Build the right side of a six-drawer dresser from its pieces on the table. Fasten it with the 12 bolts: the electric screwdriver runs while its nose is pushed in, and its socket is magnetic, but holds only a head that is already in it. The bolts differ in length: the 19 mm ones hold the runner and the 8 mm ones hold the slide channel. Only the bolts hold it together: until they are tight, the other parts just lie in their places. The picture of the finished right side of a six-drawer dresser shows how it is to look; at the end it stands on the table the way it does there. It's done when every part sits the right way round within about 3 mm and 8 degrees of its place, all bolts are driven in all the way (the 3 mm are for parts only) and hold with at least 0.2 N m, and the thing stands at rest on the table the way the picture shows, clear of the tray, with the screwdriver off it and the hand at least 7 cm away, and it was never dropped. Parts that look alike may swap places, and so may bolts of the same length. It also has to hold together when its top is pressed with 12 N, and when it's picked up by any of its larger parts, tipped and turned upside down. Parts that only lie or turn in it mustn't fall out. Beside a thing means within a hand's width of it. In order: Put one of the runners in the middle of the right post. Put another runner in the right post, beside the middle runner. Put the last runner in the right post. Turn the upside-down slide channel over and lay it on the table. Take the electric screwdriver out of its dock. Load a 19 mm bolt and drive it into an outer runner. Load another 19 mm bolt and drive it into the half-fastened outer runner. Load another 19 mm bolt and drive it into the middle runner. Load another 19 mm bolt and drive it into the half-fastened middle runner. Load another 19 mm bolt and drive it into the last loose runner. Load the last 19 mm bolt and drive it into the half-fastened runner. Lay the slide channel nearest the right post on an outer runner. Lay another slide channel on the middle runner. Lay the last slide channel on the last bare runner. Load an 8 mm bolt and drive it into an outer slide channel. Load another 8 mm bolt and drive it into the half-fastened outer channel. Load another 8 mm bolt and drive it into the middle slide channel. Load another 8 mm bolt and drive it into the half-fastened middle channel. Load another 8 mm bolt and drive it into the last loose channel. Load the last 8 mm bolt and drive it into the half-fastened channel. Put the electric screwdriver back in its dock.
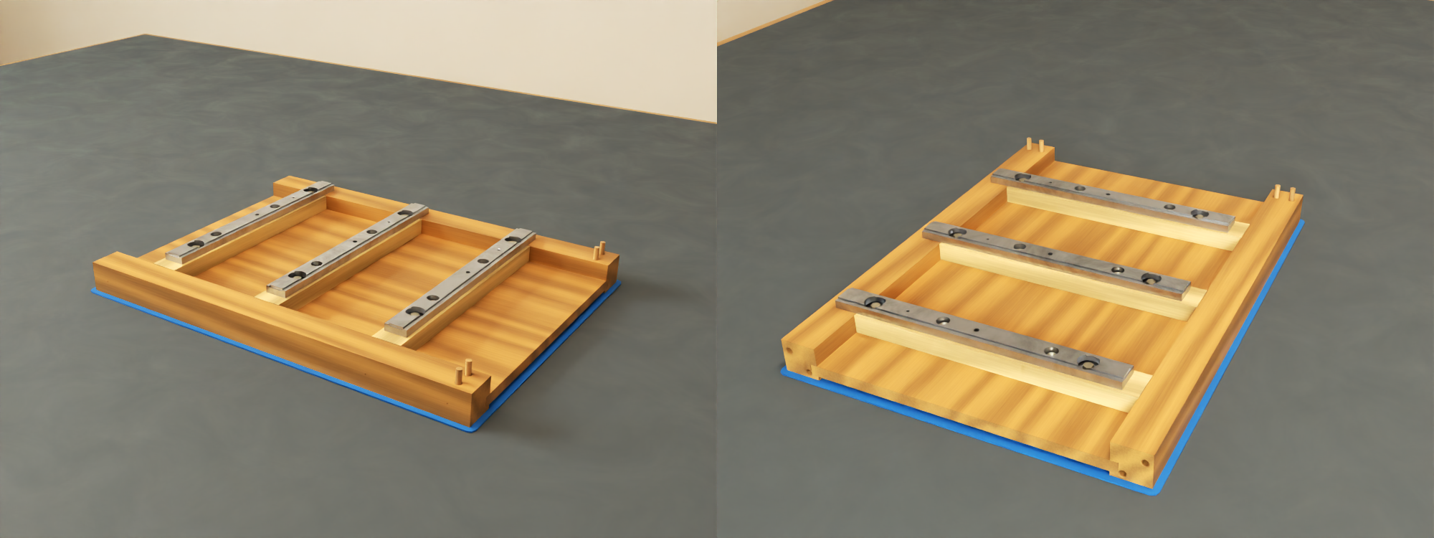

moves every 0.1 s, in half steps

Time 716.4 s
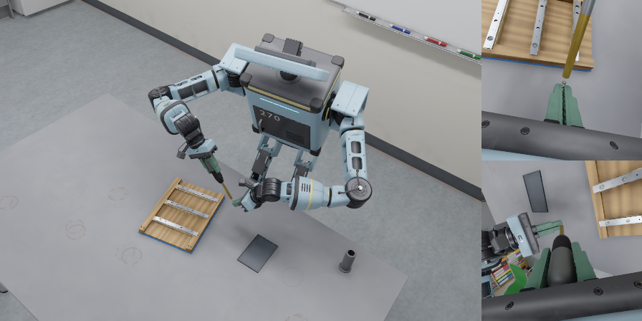C545 R497811545551582474428557538031e437790625 L518844535443577530547500588002e626800518

R508510497 L500498498
hold
R500500500 L500500500
R500500500
hold
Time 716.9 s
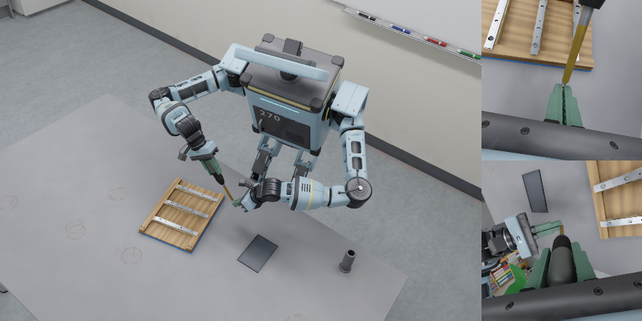C545 R498812545551582474428557538031e438791625 L518844534443577530547500588002e626800518

R502500500
R502502498
R500502498498500500500
R500500498496494501500
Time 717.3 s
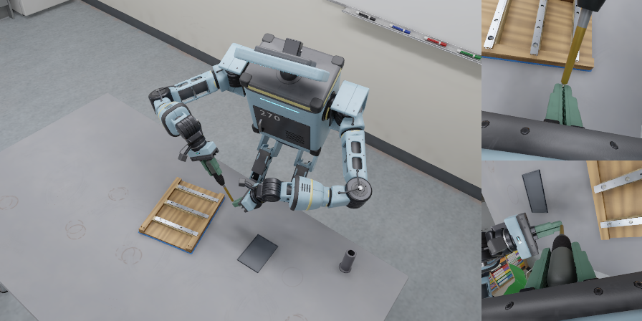C545 R498812544551582474427557537031e438791625 L518844534443577530547500588002e626800518

R500500498492486503500
R502498498485478506500
R504498499483474508500
R506498501479468509500
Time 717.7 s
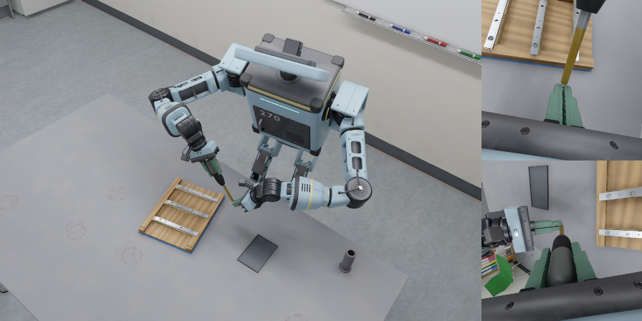C545 R499812544551582474419556518031e438791624 L518844534443577530547500588001e626800518

R504498502477464509500
R501500504474460511500
R500502502472456513500 L500500500
R498502500472454513500
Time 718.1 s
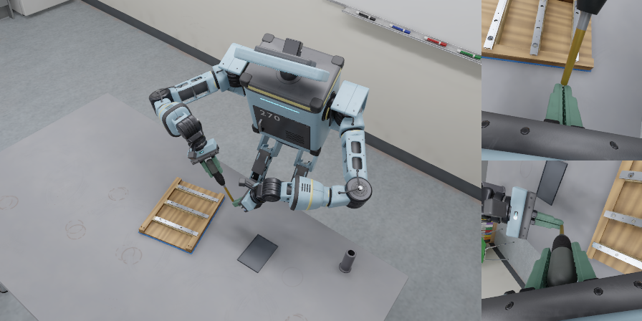C545 R499813544551582473414547480031e438792625 L518844535443577530547500588002e626800518

R496500498472452515500
R498498498470450516500
R500498496468450518500
R504498499468450518500
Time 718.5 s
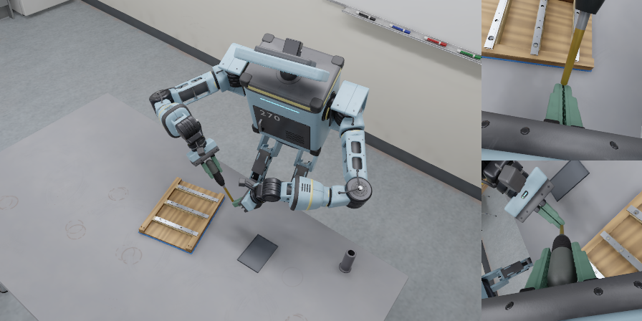C545 R499813544551582474425528440031e439793624 L518844534443577530547500588001e626800518

R504496500466448516500
R504498502466446516500
R504498502466446516500
R502500502466444518500
